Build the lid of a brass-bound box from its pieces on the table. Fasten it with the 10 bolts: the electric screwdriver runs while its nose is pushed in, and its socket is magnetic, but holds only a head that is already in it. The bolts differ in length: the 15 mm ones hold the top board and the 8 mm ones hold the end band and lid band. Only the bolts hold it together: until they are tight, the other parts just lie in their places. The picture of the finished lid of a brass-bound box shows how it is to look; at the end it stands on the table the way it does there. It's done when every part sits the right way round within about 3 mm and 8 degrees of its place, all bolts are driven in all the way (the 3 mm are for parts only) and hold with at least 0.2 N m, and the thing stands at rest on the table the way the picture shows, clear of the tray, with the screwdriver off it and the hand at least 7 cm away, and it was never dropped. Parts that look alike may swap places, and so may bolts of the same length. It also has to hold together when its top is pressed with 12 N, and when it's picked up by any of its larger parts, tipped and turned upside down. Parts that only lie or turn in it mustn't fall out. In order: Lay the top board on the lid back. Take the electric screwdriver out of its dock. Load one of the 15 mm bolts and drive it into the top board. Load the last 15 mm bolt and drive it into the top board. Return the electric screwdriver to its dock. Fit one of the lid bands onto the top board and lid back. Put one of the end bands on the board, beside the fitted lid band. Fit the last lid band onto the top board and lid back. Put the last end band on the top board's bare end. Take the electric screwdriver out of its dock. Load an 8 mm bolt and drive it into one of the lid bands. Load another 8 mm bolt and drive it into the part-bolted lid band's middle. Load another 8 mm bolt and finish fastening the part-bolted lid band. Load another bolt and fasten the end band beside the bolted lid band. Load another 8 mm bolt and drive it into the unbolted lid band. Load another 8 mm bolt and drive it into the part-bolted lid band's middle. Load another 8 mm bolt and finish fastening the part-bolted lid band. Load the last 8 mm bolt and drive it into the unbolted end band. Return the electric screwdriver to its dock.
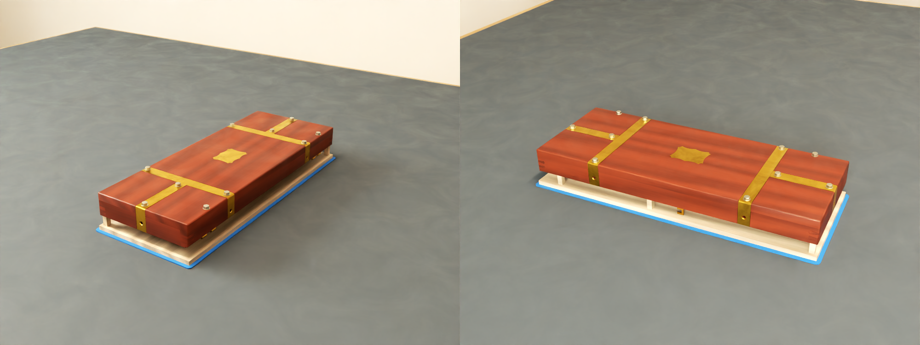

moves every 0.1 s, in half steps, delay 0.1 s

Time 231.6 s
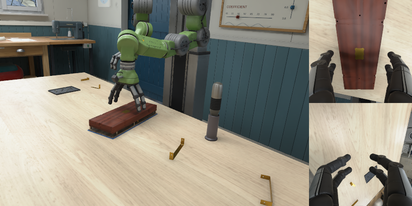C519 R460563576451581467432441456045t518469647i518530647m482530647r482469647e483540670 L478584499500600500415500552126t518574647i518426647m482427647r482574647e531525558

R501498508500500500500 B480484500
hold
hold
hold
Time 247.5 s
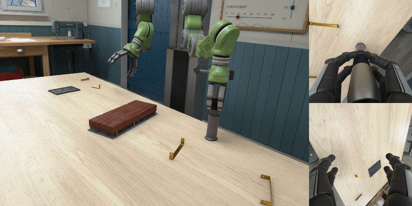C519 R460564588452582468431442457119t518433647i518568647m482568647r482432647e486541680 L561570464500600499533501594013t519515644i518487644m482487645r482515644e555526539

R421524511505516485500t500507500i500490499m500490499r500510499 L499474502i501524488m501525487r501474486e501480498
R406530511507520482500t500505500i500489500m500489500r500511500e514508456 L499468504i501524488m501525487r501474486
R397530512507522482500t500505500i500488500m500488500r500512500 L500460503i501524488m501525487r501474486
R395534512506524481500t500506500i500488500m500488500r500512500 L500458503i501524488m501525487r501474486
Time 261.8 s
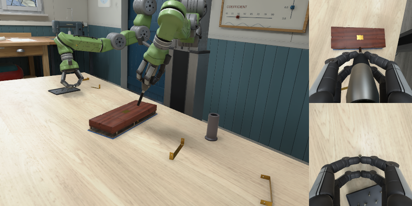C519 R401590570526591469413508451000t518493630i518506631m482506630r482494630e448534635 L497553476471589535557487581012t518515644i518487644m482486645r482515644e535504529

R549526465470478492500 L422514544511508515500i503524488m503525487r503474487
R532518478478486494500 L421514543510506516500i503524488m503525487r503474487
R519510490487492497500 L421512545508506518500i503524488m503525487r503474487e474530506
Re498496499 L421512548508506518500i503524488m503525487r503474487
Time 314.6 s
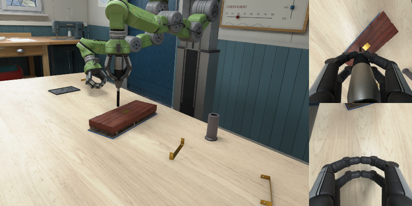C519 R431589578538581455423500436000t518494630i518506630m482507630r482494630e470538653 L470555494501600501598499519011t520514644i518487644m482489644r482515644e521501551

hold
hold
hold
hold
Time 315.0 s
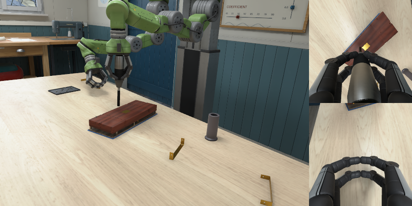C519 R432588579538581454423500436000t518494630i518506630m482507630r482494630e470538653 L470555494501600500598499519011t520514644i518487644m482489644r482515644e521501551

hold
hold
hold
R496496505500498503500t500501500r500502499
R488492508501492508500t500498500i500501499m500501499r500499499
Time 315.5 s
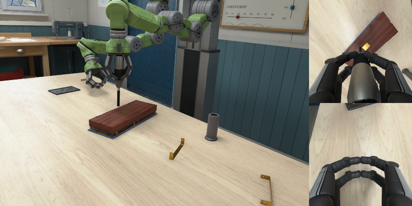C519 R432589579538581454423500436000t518494630i518506630m482507630r482494630e470538653 L470555494501600500598499519011t520514644i518487644m482489644r482515644e521501551

R471484515500484516500t500495500i500505500m500504500r500496500
R451476526501474527500t500494500i500506500m500505500r500495500
R436474534501466535500i500505501
R426476539504460541500r500497501
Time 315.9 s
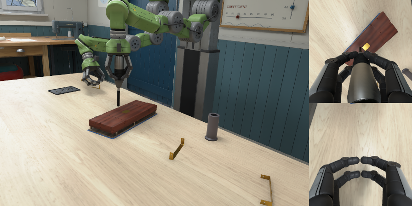C519 R425586582533585459432491427003t518490630i518509630m482509630r482491630e468536652 L470555494501600500598499519011t520514644i518487644m482489644r482515644e521501551

R424482542506458542500
R425488541507456541500
R425492541510454540500
R424494542514452539500
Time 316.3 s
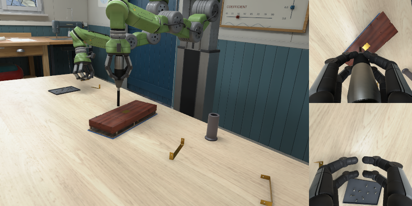C519 R408582590518594470463478410008t518488630i518511631m482512630r482488631e462534651 L470555494501600500598499519011t520514644i518487644m482489644r482515644e521501551

R425500544515452537500
R426508542517452536500
R432524539518456531500
R437540536518458529500
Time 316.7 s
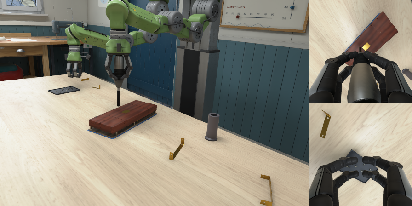C519 R391583599500599483503483401008t518488630i518512631m482512630r482488631e457534650 L470555494501600500598499519011t520514644i518487644m482489644r482515644e521501551

R447548531516466524500
R463546521511476518500
R480538514507484514500
R493524508
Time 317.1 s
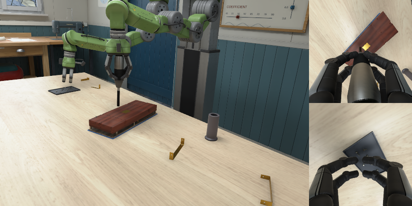C519 R379592606488599493530497405008t518488630i518512631m482512630r482488631e454536650 L470555494501600500598499519011t520514644i518487644m482489644r482515644e521501551

R502512501
hold
hold
hold
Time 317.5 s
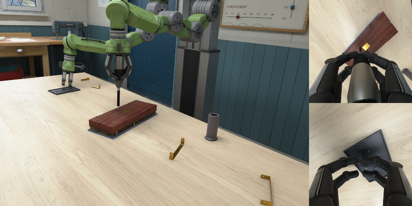C519 R378596606485599494533499406008t518488630i518512631m482512630r482488631e455538650 L470555494501600500598499519011t520514644i518487644m482489644r482515644e521501551

hold
R503498503
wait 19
R502500501
R500506503500504500500
R502510504500506500500
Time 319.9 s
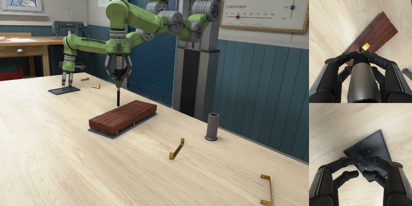C519 R378596606484599494533499405008t518488630i518512631m482512630r482488631e455538650 L470555494501600500598499519011t520514644i518487644m482489644r482515644e521501551

R502512504500508500500
R502512501500508500500
R500510500
R502508501500502500500
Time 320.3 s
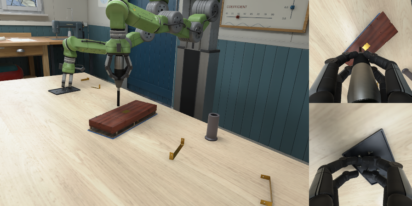C519 R378599606484599495527499404008t518488630i518512631m482512630r482488631e455538650 L470555494501600500598499519011t520514644i518487644m482489644r482515644e521501551

R503504503
R503502503
Rt500500501
hold
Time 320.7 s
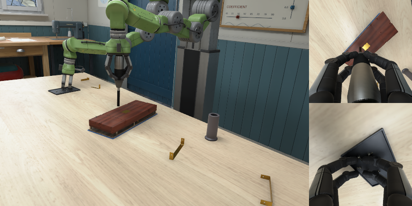C519 R378601606484599495527499404008t518488630i518511630m482512630r482488631e455538649 L470555494501600500598499519011t520514644i518487644m482489644r482515644e521501551

Ri500501501
Rt500500501
hold
Ri500502501
R503500503
hold
R502498501
R502496501t500499501
hold
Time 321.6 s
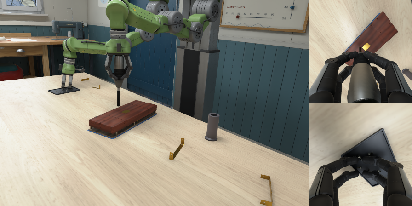C519 R378600606484599495527499404009t518488631i518513631m482512630r482488631e454538649 L470555494501600500598499519011t520514644i518487644m482489644r482515644e521501551

hold
Ri500499500
hold
hold
hold
R503498503
Rt500500499
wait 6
R503496503
R503494500
R503496500
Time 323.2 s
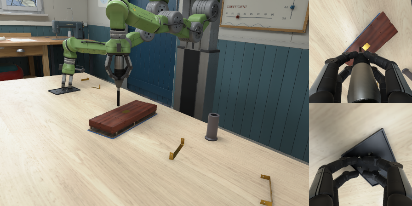C519 R378600607484599495527499404008t518488630i518512631m482512630r482488631e455539650 L470555494501600500598499519011t520514644i518487644m482489644r482515644e521501551

hold
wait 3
Rt500502501i500497500m500498501r500502500
Rt500505501i500495500m500495501r500505500
Ri500495500m500495500r500505500
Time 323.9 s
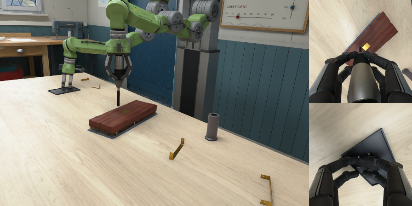C519 R378600606484599495527499404007t518488630i518512631m482511630r482488631e455538649 L470555494501600500598499519011t520514644i518487644m482489644r482515644e521501551

Rt500505500i500494500m500494500r500505500
Rt500500499i500499499m500498499r500501499
Rt500502498i500496498m500496498r500504498
Rt500502498i500496497m500496497
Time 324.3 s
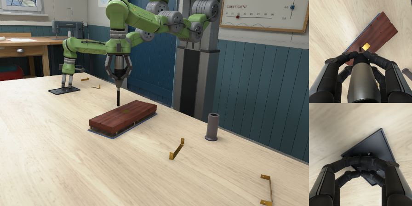C519 R378600606484599495527499404000t518493631i518507631m482507631r482493631e455538649 L470555494501600500598499519011t520514644i518487644m482489644r482515644e521501551

Ri500496498m500496498
hold
hold
hold
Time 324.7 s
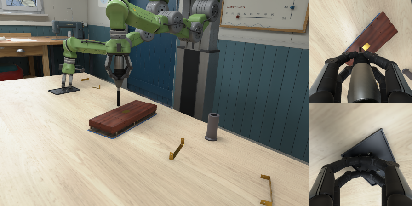C519 R378600606484599495527499404000t518493630i518506631m482506630r482493630e455538649 L470555494501600500598499519011t520514644i518487644m482489644r482515644e521501551

hold
hold
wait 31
L502494507502500501500
R502496504 L498492517506498502500
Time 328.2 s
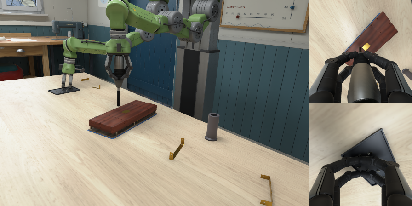C519 R378600606484599495527499404000t518493631i518506631m482506631r482493630e455538649 L470555494501600501598499519011t520514644i518487644m482489644r482515644e521501551

R503490503 L491486532512494505500e497498500
R504482501498502499500 L484478549519490509500e499500502
R510466501495508496500 L481474565526486512500e502498504
R518446497492516491500e496488499 L477474575531484516500e505500507
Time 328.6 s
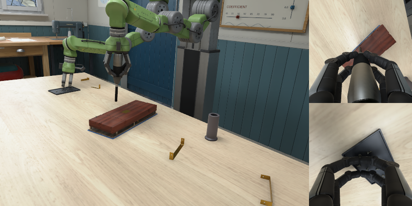C519 R378597606485599494525498403000t518493631i518506631m482506631r482493630e455538650 L467552502496599511597502525011t520514644i518487644m482489644r482515644e521501552

R532434493488524484500 L475482581534484516500e506512508
R546434490484536476500e495482503 L475488581535484515500
R556438485479546469500 L473488580534484516500e509520514
R567466487480550462500 L476500583535484517500
